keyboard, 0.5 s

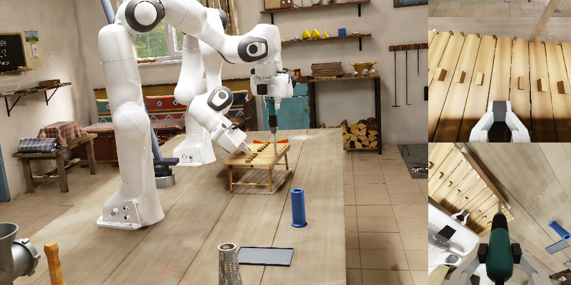R 185 270 1749, 0 100 0, 52 0 -86, 31. L 85 448 1837, 70 69 -19, -25 -1 -97, 0. Camera 579, -2 22 98, 100 9 0

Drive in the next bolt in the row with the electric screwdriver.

R> d1 s1 x31
